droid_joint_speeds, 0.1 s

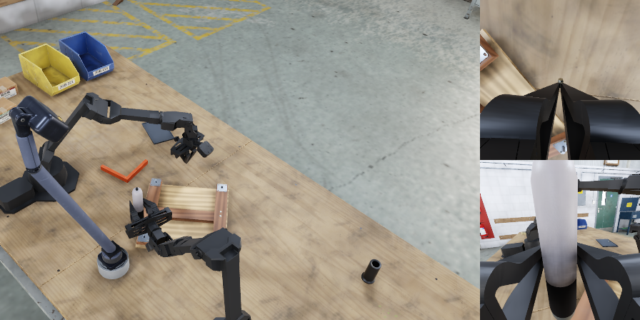R joints 85 11 129 -170 53 -7, 133 35 187, 23 97 3, 97 -23 0, 32. L joints 39 36 64 0 80 -47, 463 142 80, 0 0 -100, 100 7 0, 2. Camera -453 -778 1339, 59 43 -69, 66 -74 10

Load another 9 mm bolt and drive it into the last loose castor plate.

[0.00, 0.00, 0.00, 0.00, 0.00, 0.00, 0.68, 0.44, 0.09, -0.21, 0.00, 0.11, 1.46, 1.00]
